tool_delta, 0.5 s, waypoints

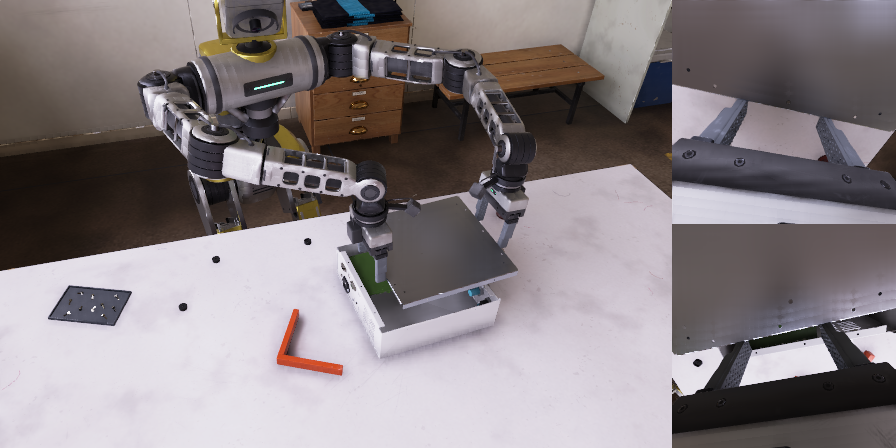R 75 828 852, 6 100 3, 34 1 -94, 84. L 342 823 948, -7 100 -1, -34 -1 94, 84. Base. Camera 1710, 0 65 76, 100 0 0

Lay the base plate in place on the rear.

R482510498502505502499 L542483502499503503500
